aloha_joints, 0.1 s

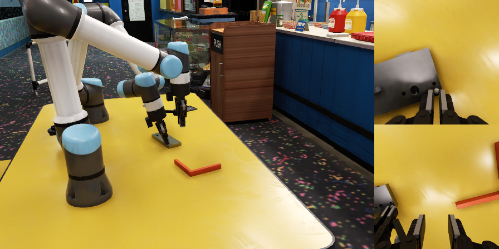R joints 13 -6 124 118 90 13, 420 -197 162, 1 0 -100, 0 -100 0, 29. L joints 50 25 112 148 101 50, 370 -85 41, 26 -1 -97, 2 -100 1, 6. Camera 168 -1567 618, 19 93 -32, 98 -21 -3
[0.871, 0.445, 1.963, 2.582, 1.762, 0.871, 0.07, 0.235, -0.104, 2.165, 2.063, 1.574, 0.233, 0.34]

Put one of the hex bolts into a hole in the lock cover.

[0.871, 0.446, 1.964, 2.584, 1.762, 0.871, 0.13, 0.235, -0.104, 2.165, 2.063, 1.574, 0.233, 0.34]
